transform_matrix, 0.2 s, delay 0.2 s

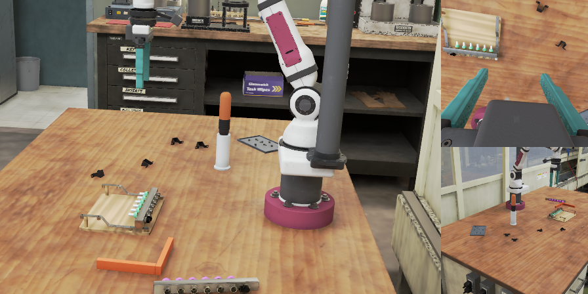R 405 -99 295, 0 0 -100, 0 -100 0, 80. Camera 150 1472 652, 3 -95 -31, -100 -5 5
matrix: 1.000 0.000 0.000 0.405 0.000 -1.000 0.002 -0.099 0.000 -0.002 -1.000 0.295; gripper: 0.080

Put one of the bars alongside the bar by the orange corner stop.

matrix: 1.000 0.022 0.000 0.401 0.022 -1.000 0.001 -0.027 0.000 -0.001 -1.000 0.274
